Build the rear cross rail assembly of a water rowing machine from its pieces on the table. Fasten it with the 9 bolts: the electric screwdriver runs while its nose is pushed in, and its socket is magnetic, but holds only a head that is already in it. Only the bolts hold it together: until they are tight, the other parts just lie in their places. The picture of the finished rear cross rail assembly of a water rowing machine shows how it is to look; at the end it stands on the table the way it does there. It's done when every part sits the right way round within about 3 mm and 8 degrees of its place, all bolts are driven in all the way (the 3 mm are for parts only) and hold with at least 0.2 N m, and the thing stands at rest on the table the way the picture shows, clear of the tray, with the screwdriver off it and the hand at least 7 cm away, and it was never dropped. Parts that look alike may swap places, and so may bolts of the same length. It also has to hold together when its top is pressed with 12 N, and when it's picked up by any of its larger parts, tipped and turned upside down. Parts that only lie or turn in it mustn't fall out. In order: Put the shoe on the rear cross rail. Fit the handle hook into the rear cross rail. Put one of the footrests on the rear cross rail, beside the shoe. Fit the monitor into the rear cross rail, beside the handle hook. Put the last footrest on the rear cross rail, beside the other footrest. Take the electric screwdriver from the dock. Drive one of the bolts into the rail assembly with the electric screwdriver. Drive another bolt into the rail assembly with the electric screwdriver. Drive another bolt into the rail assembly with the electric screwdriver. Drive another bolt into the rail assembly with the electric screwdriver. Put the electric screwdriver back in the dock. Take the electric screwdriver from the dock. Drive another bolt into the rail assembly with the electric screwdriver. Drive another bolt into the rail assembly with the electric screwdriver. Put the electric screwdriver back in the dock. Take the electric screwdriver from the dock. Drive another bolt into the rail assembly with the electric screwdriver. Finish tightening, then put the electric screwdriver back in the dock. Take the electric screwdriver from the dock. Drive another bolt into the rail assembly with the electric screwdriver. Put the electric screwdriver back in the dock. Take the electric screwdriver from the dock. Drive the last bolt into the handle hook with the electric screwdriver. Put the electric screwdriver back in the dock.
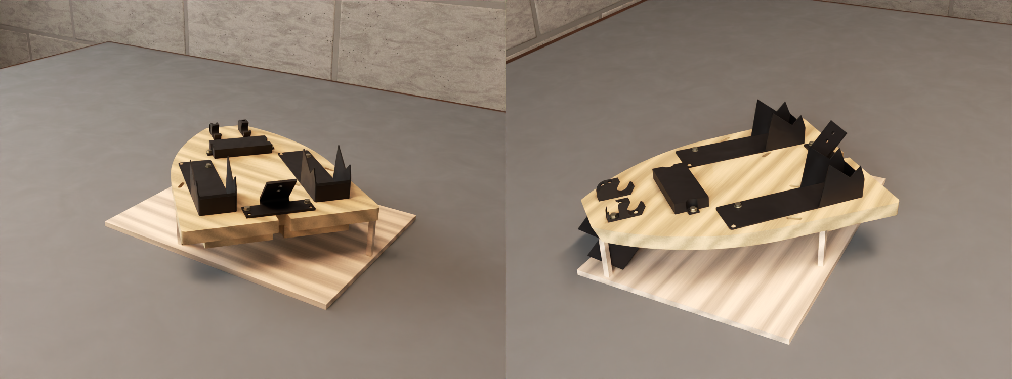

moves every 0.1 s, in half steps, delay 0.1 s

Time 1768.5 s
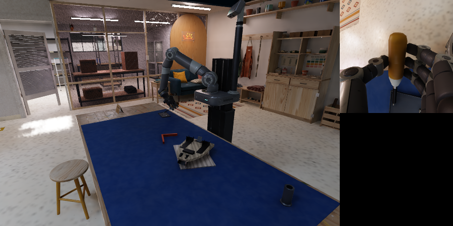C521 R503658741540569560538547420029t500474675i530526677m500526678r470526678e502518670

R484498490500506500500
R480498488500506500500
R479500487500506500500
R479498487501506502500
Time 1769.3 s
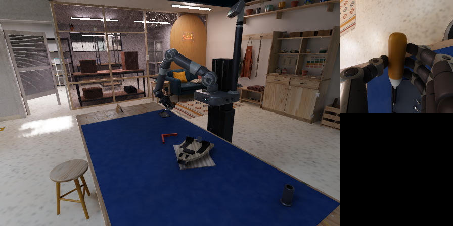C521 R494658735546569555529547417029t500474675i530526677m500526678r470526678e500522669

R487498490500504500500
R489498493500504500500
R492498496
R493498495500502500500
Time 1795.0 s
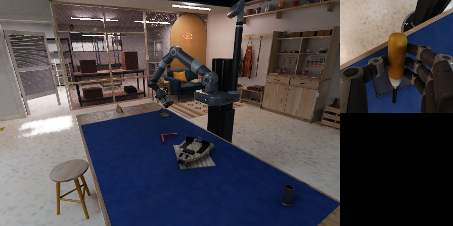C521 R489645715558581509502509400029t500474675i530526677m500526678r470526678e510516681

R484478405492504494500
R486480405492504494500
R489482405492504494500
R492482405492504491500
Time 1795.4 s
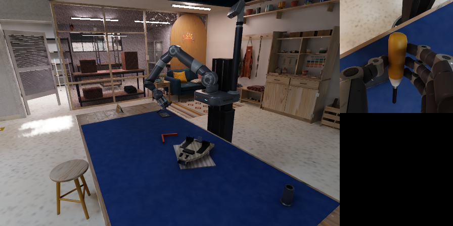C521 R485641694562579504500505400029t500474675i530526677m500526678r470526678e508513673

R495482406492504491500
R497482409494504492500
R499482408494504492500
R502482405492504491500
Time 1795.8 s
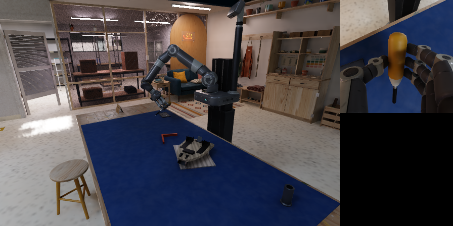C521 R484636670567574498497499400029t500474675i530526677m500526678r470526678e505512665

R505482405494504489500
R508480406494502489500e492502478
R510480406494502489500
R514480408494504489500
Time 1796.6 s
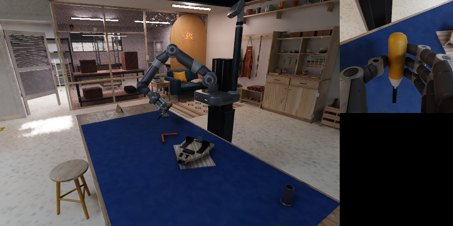C521 R489628627578562489492492401029t500474675i530525677m500526678r470526678e501513652

R527486410495504488500
R533484411495504488500
R535482414495502488500
R535482414497502487500
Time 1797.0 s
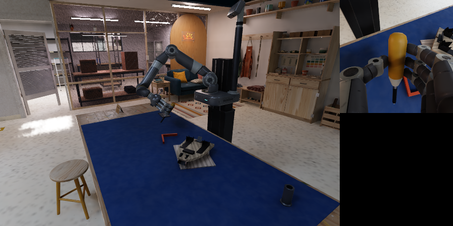C521 R496625607583554486490490401029t500474675i530525677m500526678r470526678e499515645

R537482413497502487500
R537482413497502487500
R538478414497504487500
R542478416499504486500
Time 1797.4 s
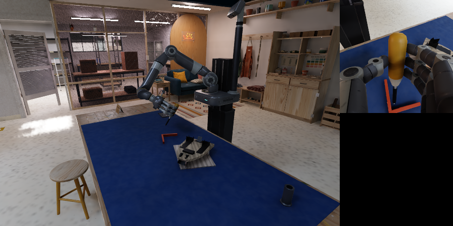C521 R505621587588545485488490401029t500474675i530526677m500526678r470526678e498517637

R549480421499502486500
R550482422499502486500
R550484422497502484500
R553484423497502484500
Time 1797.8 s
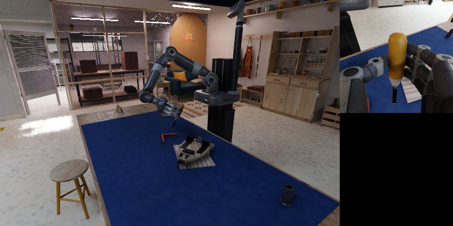C521 R514617571592536484486491401029t500474675i530526677m500526678r470526678e497519631

R555486426499502486500
R559486428500502484500
R561488426502502483500
R562488428502502483500
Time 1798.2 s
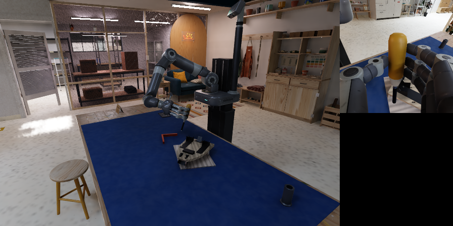C521 R529613552596523483484493402029t500474675i530525677m500526678r470526678e496524620

R566490430500500484500e504520448
R569492433502500483500
R570496434503502482500
R565506441503502485500
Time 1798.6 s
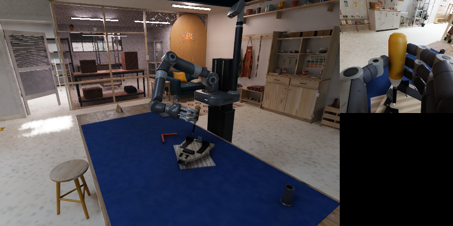C521 R542611538598512484484496401029t500474675i530525677m500526678r470526678e496528611

R562516449501502486500
R551528461501502489500
R532538473502502493500
R515540487
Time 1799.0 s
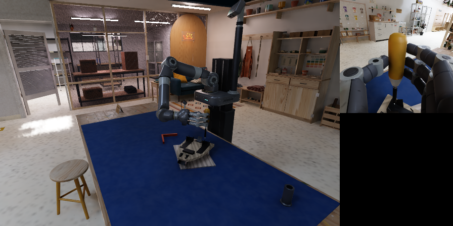C521 R556615526599500484484500401029t500474675i530525677m500526678r470526678e496540599

R506538498
R501528502
R501520502500500500500
R501512502
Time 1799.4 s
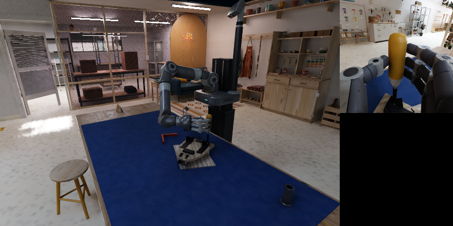C521 R558623525599500483483500401029t500474675i530525677m500526678r470526678e495546598

R501506502
hold
hold
hold
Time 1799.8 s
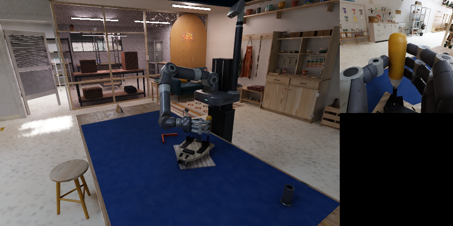C521 R558624525599500484484500401029t500474675i530525677m500526678r470526678e495547597

hold
hold
hold
hold
hold
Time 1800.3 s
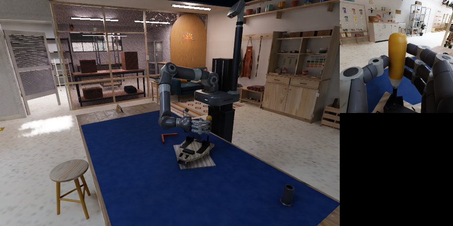C521 R558624525599500484484500401029t500474675i530525677m500526678r470526678e495546597

hold
hold
hold
hold
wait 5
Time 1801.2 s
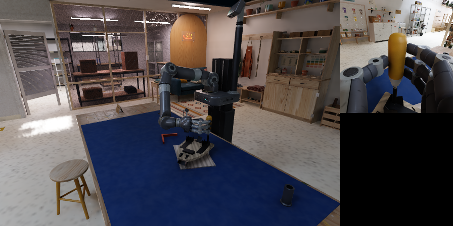C521 R558624525599500484484500401029t500474675i530525677m500526678r470526678e495546597

hold
hold
hold
hold
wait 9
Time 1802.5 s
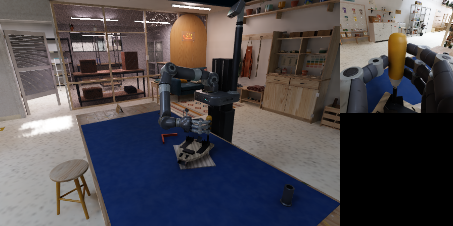C521 R558624525599500484484500401029t500474675i530525677m500526678r470526678e495546597

hold
hold
hold
hold
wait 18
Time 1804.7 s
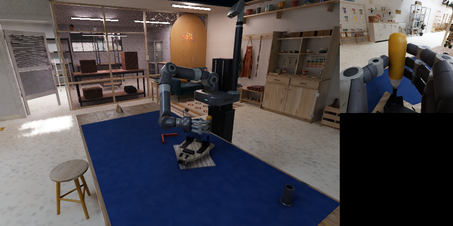C521 R558624525599500484484500401029t500474675i530525677m500526678r470526678e495546597

hold
hold
hold
hold
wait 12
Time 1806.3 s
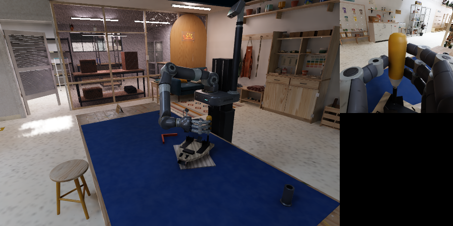C521 R558624525599500484484500401029t500474675i530525677m500526678r470526678e495546597

hold
hold
hold
hold
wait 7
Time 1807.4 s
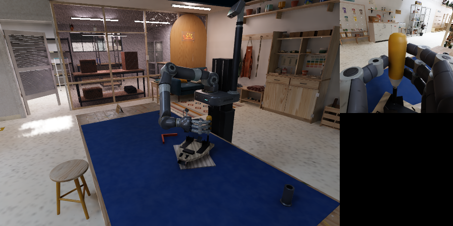C521 R558624525599500484484500401029t500474675i530525677m500526678r470526678e495546597

hold
hold
hold
hold
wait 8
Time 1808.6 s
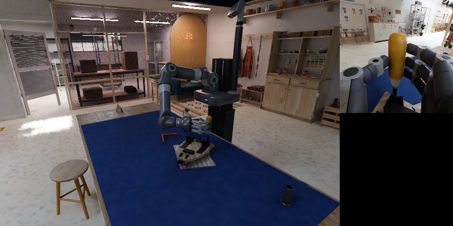C521 R558624525599500484484500401029t500474675i530525677m500526678r470526678e495546597

hold
hold
hold
hold
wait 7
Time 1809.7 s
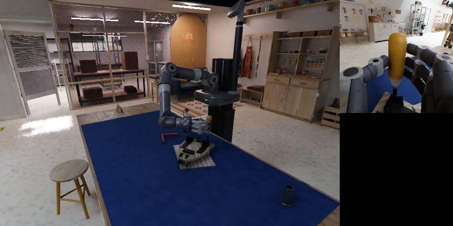C521 R558624525599500484484500401029t500474675i530525677m500526678r470526678e495546597

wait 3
R500500500
R500502500499500498500
R501504502499500496500
R500504503
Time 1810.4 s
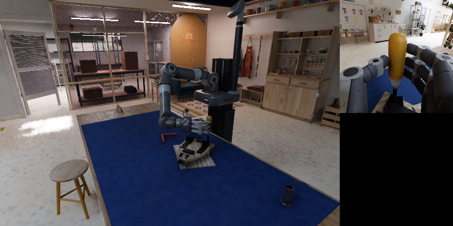C521 R558625525599499484484500401029t500474675i530525677m500526678r470526678e495547597

R498502501
R500502500
R502502499
R502502499
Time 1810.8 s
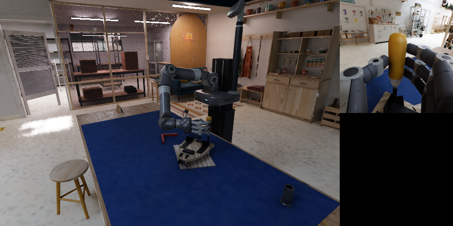C521 R558626525599498484484500401029t500474675i530525677m500526678r470526678e494549597

R503502500
hold
R500500500
hold
hold
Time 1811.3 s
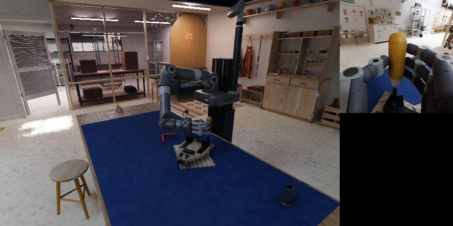C521 R558626525599498484484500401029t500474675i530526677m500526678r470526678e494549597

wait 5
R498502501
R498504501
hold
R500506500
hold
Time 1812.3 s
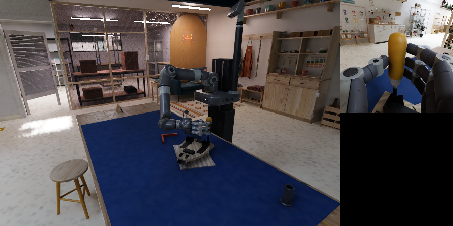C521 R558627525599497484484500401029t500474675i530526677m500526678r470526678e494550597

hold
R501504502
hold
R501502502
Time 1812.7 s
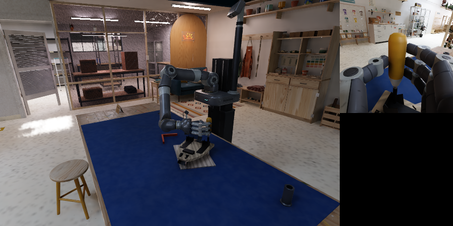C521 R558628525599498484484500401029t500474675i530525677m500526678r470526678e494550597

R500504500
R500504500
R500506500
hold
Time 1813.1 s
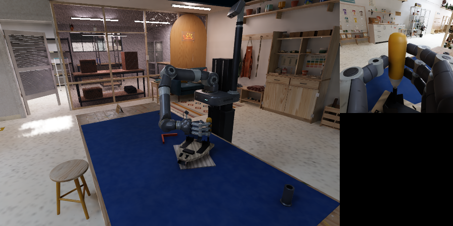C521 R558628525599498484484500401029t500474675i530526677m500526678r470526678e494551597

hold
hold
hold
hold
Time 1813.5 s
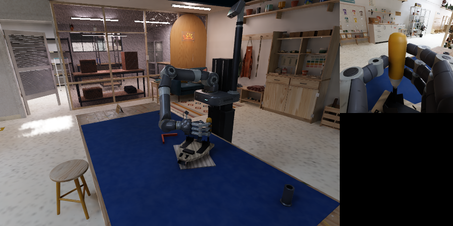C521 R558628525599498484484500401029t500474675i530526677m500526678r470526678e494551597

hold
Re480526532
hold
R497504503
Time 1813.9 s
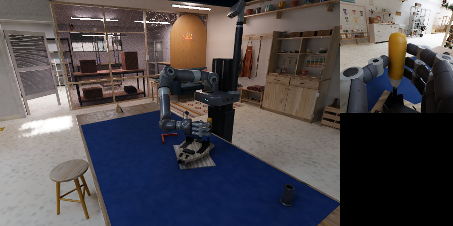C521 R558628525599498484484500401029t500474675i530525677m500526678r470526678e492554601

hold
hold
R500506503
hold
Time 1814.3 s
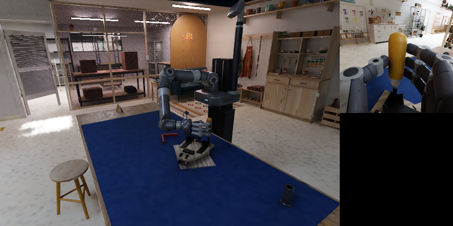C521 R558628525599498484484500401029t500474675i530526677m500526678r470526678e492554601

R500508500
R498508501
hold
hold
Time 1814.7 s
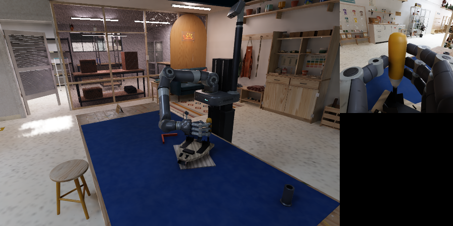C521 R558629525599498484484500401029t500474675i530526677m500526678r470526678e492555600

R501508502
hold
R498508501
hold
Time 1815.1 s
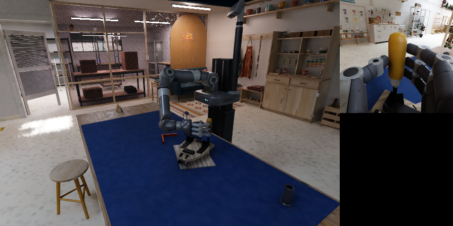C521 R558629525599498484484500401029t500474675i530526677m500526678r470526678e492555600

hold
hold
R501508502
hold
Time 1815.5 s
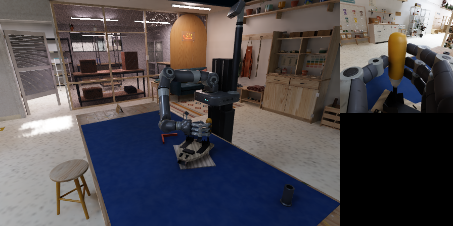C521 R558629525599497484484500401029t500474675i530526677m500526678r470526678e492555600

R498508501
hold
hold
hold
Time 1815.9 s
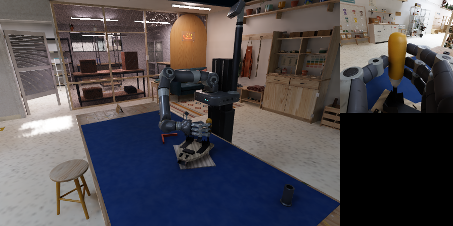C521 R558629525599497484484500401029t500474675i530526677m500526678r470526678e492555600

hold
R500508503
hold
R498508501
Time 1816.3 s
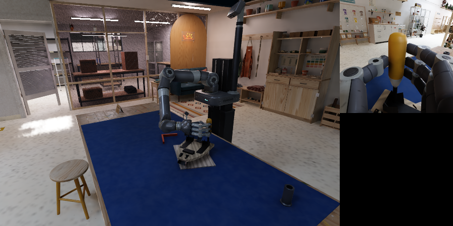C521 R558629525599497484484500401029t500474675i530526677m500526678r470526678e492555600

hold
R500508500
hold
hold
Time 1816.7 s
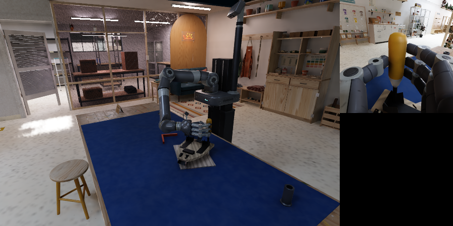C521 R558630525599497484484500401029t500474675i530526677m500526678r470526678e492556600

R498508501
hold
hold
hold
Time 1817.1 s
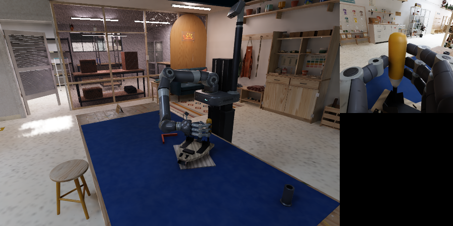C521 R558630525599497484484500401028t500475674i530527678m500527678r470526678e492556600

R498508501i500486495m500485495r500485495
Rt500520493i500484495r500484494
Ri500486496r500485495e476542546
Rt500522492
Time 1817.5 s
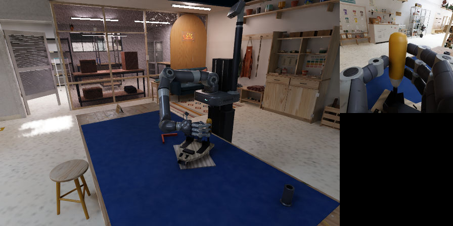C521 R559630525599497484484500401029t500474675i530526678m500526678r470526678e490559604

Rm500486496r500486496
Rt500523491i500488496
Rm500487496
R497504503501498502500
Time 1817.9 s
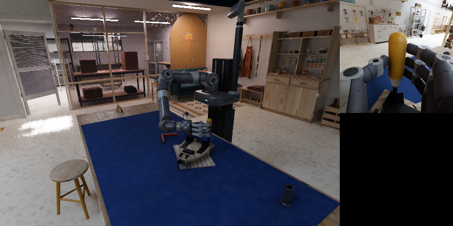C521 R558630525599497484484500401029t500474675i530526677m500526678r470526678e489561606

R497502500501492502500
R500498497501490502500
R499498498
R498492501500500500500
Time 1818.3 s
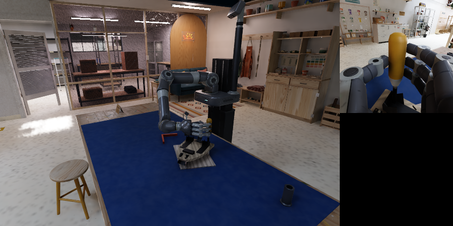C521 R558629525599498489489500401029t500474675i530526677m500526678r470526678e490561604

R498486501
R498478501
R498476504
R497480503498500501500
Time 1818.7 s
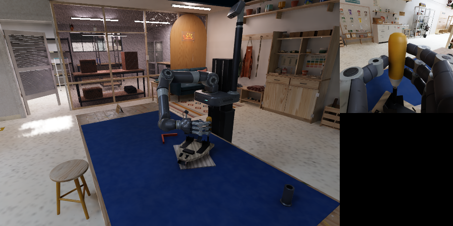C521 R558625525599498488488500401029t500474675i530526677m500526678r470526678e490558605

R497486500
hold
hold
hold
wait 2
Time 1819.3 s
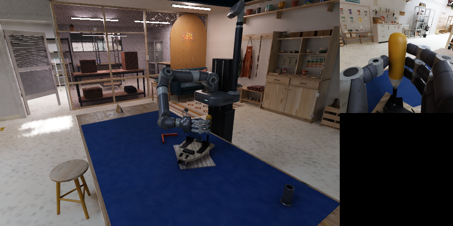C521 R557623525599498488488499401029t500474675i530526677m500525678r470526678e490556605

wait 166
Rt500522491
hold
hold
hold
hold
hold
hold
hold
hold
hold
hold
hold
hold
hold
hold
hold
hold
hold
hold
hold
hold
hold
hold
hold
hold
hold
hold
hold
hold
hold
hold
hold
hold
hold
hold
hold
hold
hold
hold
hold
hold
hold
hold
hold
hold
Rm500486495
hold
hold
hold
Rm500487496
hold
hold
hold
hold
hold
hold
hold
hold
hold
hold
hold
hold
hold
hold
hold
hold
hold
hold
hold
hold
hold
hold
hold
hold
hold
hold
hold
hold
hold
hold
hold
hold
hold
hold
hold
hold
hold
hold
Ri500487496
hold
hold
R501492502
R501484502
R494474502501502502500
R484462506503506503500
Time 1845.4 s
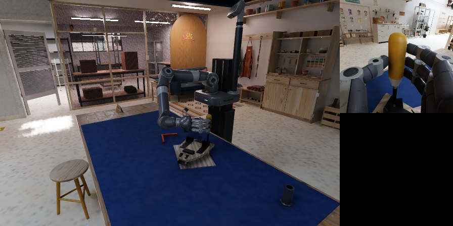C521 R557621525599499488488499401029t500474675i530525677m500525678r470526678e490553606

R465458511504512505500
R443462519504520507500
R425474526503524510500
R415486532503528510500
